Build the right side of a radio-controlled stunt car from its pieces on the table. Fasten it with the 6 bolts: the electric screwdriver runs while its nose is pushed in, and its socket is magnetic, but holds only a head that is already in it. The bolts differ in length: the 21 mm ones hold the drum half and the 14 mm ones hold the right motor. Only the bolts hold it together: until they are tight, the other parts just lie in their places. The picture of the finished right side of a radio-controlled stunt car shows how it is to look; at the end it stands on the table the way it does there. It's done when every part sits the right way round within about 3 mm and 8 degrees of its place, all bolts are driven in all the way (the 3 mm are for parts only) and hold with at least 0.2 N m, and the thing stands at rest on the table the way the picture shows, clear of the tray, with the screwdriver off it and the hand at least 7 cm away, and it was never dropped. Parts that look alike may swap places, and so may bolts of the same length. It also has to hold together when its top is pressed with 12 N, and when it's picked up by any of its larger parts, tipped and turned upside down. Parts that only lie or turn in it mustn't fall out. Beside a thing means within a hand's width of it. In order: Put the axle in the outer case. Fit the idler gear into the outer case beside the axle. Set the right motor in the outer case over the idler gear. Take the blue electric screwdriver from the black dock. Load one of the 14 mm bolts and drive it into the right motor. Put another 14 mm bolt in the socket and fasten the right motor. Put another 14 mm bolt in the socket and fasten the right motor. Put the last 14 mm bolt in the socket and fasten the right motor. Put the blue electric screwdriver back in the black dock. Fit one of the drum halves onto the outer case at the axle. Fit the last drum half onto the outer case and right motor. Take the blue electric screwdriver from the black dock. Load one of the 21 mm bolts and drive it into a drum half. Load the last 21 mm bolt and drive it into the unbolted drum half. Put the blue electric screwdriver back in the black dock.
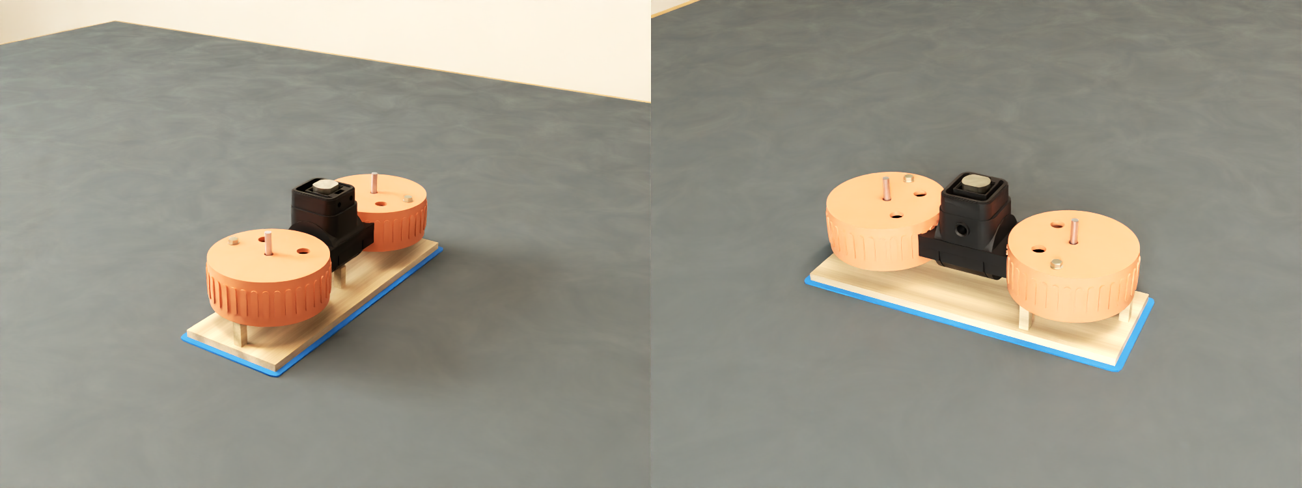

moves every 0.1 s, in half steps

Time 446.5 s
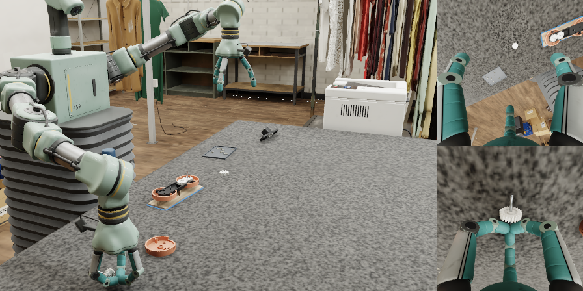C517 R449632447501600500582499558000t500491632i507504632m494503632e394560491 L510554618500600500460500408142t500582647i571459647m429459647e475509678

Ri495497496
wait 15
Lt500499500i499501500m501500500
R496494504 L496500500498500500500t500491500i492505500m508505500
R496490504 L491504495496498502500t500488500i490506500m510506500
R496480504 L486512483491496509500t500489500i490505500m510506500
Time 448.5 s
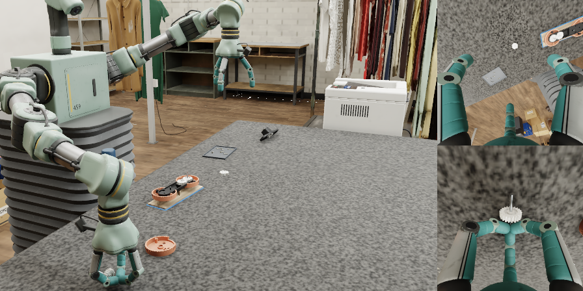C517 R449632447501600500582499558000t500491632i507504633m494503632e394560491 L509555617499600500461500408132t500574647i564463647m436463647e475509678

R494468505 L479520472485494514500t500492500i491505500m509505500
R494448505500498500500 L469530457478490521500t500494500i490505500m510506500
R497430508500494500500 L459542442473488527500t500495500i490506500m510506500
R500416518502484500500 L452552431470486534500t500495500i491506500m510505500
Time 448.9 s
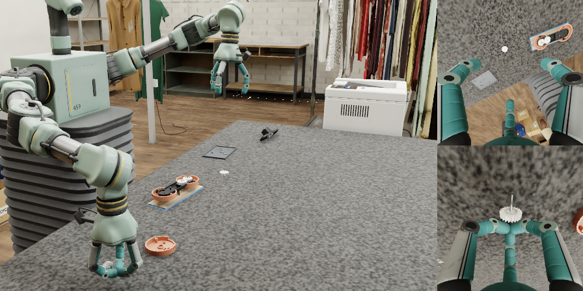C517 R449626447501600500581499558000t500491632i507504633m494503632e392556490 L505559611491599490465488407108t500565647i553469647m447470647e477515678

R501412528504468498500 L449558425466484538500t500493500i490506500m510506500
R503414546506448495500 L447560423464484540500t500492500i490506500m510506500
R507420562505430491500 L447560423465484542500t500492500i490506499m510506499
R507426576505416489500 L445560422465484542500t500492500i490506494m510506494
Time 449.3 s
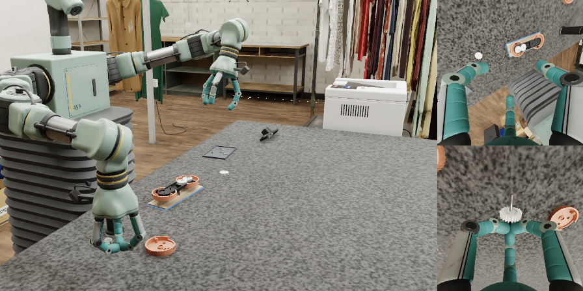C517 R449613452503600503566496575000t500491632i507504633m494503632e387549487 L497568598473592472477466409084t500556647i541476647m459476647e482529677

R507430584505408487500 L445560420467484542500t500491500i489506490m510506490
R508434590504404485500 L444560418467486544500t500491499i489506487m511506487
R508434590504402485500 L444558416469486544500t500489495i490505491m510505491
R508436588504402483500 L444556416471488544500t500488491i491505495m509505495
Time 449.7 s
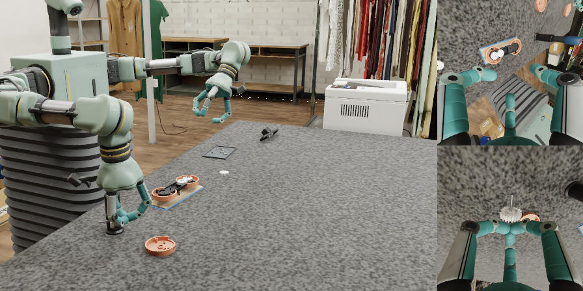C517 R451605463507600506529492595000t500491632i507504633m494503632e380543484 L490576587458580457492449414059t500546646i529483635m471483635e485546675

R508436586502402482500 L445554420472488539500t500488488i491505498m509505498
R508444586502402480500 L448552429478490533500t500487490i489506499m511507499
R508454586500402478500 L451548439483492526500i494504500m506504500
R508466588498402478500 L454544449488496517500t500493498i496503500m504503500
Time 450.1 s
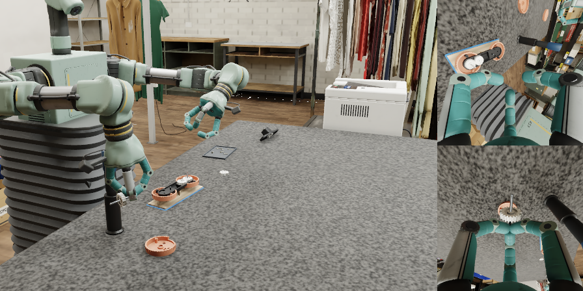C517 R453595478512598513470491595000t500491632i507504633m494503632e376540484 L481585573446562443510437423029t500529633i517490632m483490632e484561670

R508478586495402476500 L457540457t500495499i497502500m503502500
R509488583495402474500i495497497 L462534464t500495500
R509494583495404472500 L469526473t500494500
R509496583493404473500 L478520480t500494500m501500500
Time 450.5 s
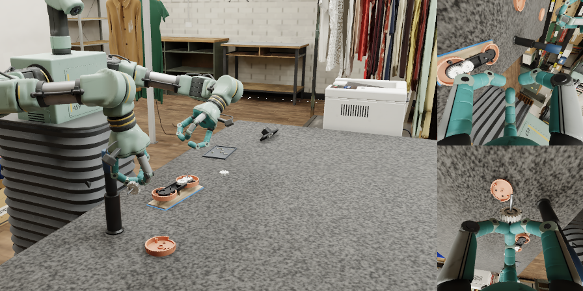C517 R454593489516597517430499572000t500491632i507504633m494503632e374540483 L475591566443558441513436425021t500523632i514492632m486492633e483567666

R510496585491404471500 L485514488t500495500
R508496586491406471500 L489508493t500499500i499500500m501500500
R510498585490406469500 Lt500498498i495503497m505503497
R510498585488406467500 Lt500495496i491505494m509505494
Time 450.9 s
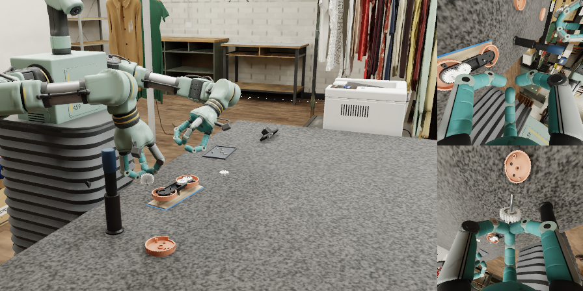C517 R456592503521595523404516523000t500491632i507504633m494503632e374541483 L473593564443558441513436425016t500518632i513492632m487493632e483569665

R510498585488406465500 Lt500493496i490506493m510506493
R510500585486408463500 Lt500499502i504498503m496498503
R508502586484408464500e510508503 Li506496504
R508508586484410462500
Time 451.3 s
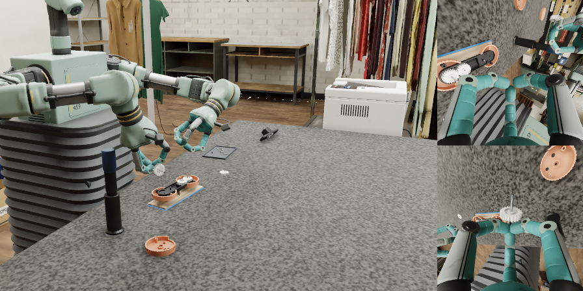C517 R458593516526592528410533473000t500491632i507504633m494503632e374543483 L473593564443558441513436425010t500515632i511494631m489494631e483569665

R508514586482410462500
R508518586481410460500 Lm499499500
R510522587481412458500
R510526587479412456500
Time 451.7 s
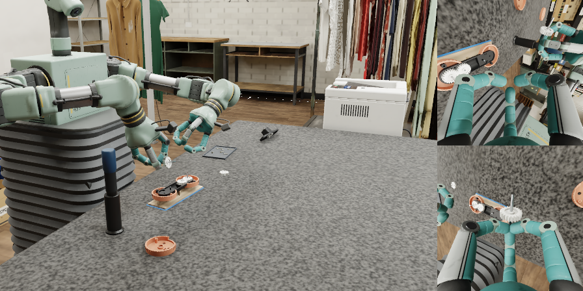C517 R460596529530590532441544433000t500491632i507504633m494503632e376545483 L473593564443558441513436425015t500516633i513492632m486492633e483569665

R510526587479414456500
R510526587477414454500
R510528587475414455500
R509528583475420455500e534518512
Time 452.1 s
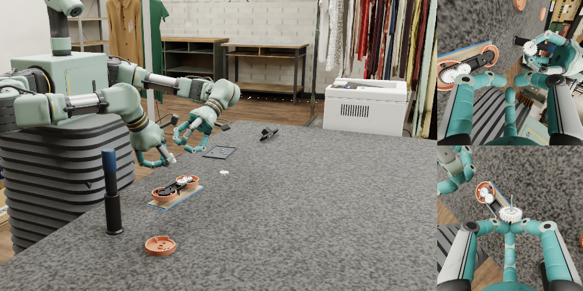C517 R461599541535586537482544412000t500491632i507504633m494503632e380549484 L473593564443558441513436425015t500516633i513492632m486492633e483569665

R509526578477428458500 Le498500496
R505520562482442466500e527514511
R505512546487458473500 Le498494496
R501508528492474483500e515514504
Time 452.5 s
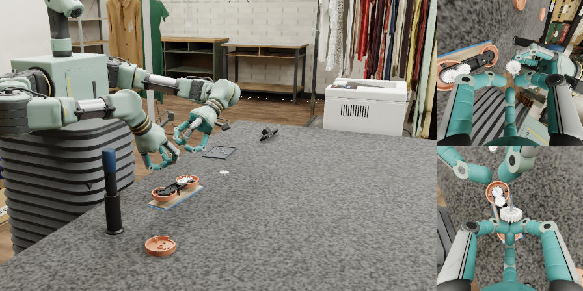C517 R463604553538583541528531409000t500491632i507504633m494503632e385550486 L473593564443558441513435425015t500516633i513492632m486492633e483570665

hold
R499500508
hold
hold
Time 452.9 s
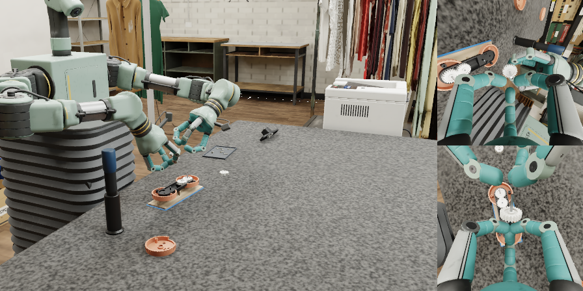C517 R463605554540582541534529411000t500491632i507504633m494503632e385551486 L473593564443558441513436425015t500516633i513492632m486492633e483569665

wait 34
L498498498504502500500
L495500494508504497500
L493502491513508494500
L493502489515510492500
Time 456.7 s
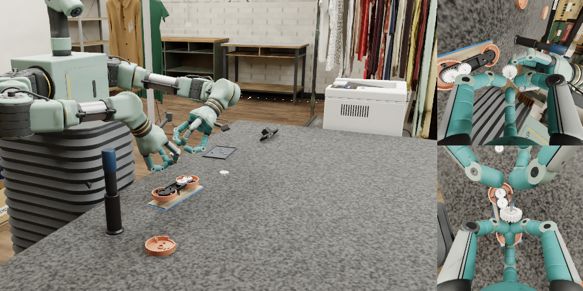C517 R463605554540582541534529411000t500491632i507504633m494503632e385551486 L472594563443560444511438422015t500516633i513492632m486492633e483568663

L491504491513508494500
L491504491
L491506495
L491508495
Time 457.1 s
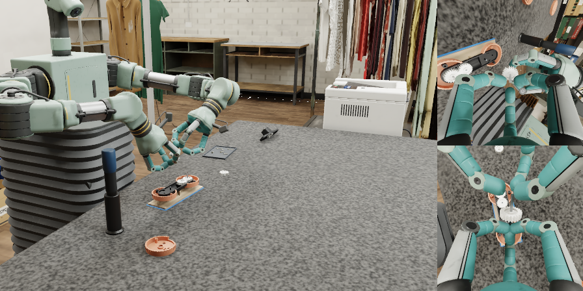C517 R463605554540582541534529411000t500491632i507504633m494503632e385551486 L471595562443564449507442419015t500516633i513492632m486492633e483565658

L491508495
L489508495
L489508493
L487508493
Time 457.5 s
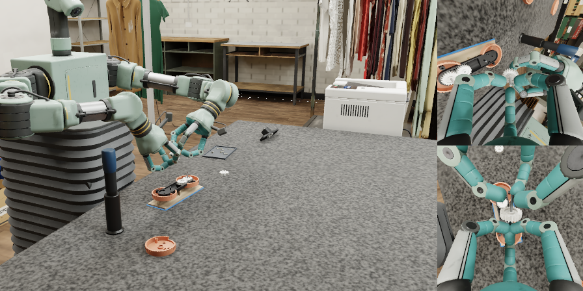C517 R463605554540582541534529411000t500491632i507504633m494503632e385551486 L470596560443564450507442419015t500516633i513492632m486492633e483566657

L489506493
L489506495
L492504497
L492504499
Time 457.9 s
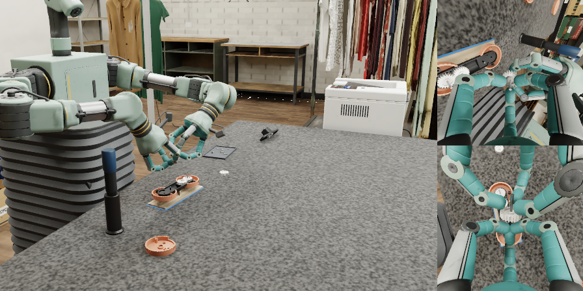C517 R463605554540582541534529411000t500491632i507504633m494503632e385551486 L469598559443564450507442419015t500516633i513492632m486492633e482567656

L494502499
hold
L496500500
L496500500
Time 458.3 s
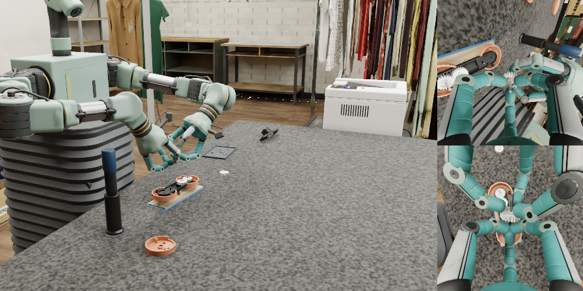C517 R463605554540582541534529411000t500491632i507504633m494503632e385551486 L468598559443564450507442419015t500516633i513492632m486492633e482567656

L494502501
L494502499
L494502499
L494504499
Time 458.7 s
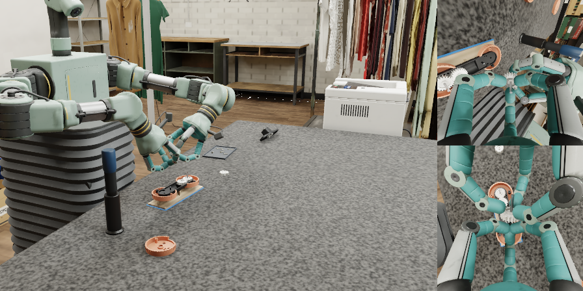C517 R463605554539582541534529411000t500491632i506504633m494503632e385551486 L468599558443564449507442419015t500516633i513492632m487492632e482568656

L498498502
L498496504
hold
hold
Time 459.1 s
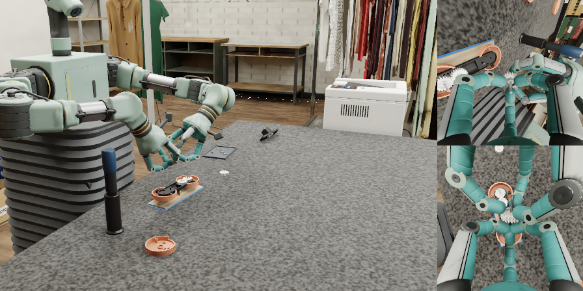C517 R463605554540582542534529411000t500491632i506504633m494503632e385551486 L468599558443564450507442419015t500516632i513492632m487492632e482568656

R498498502 Lt500501500
hold
Lt500498500i498501500m502501500
Lt500495500i496502500m504502500
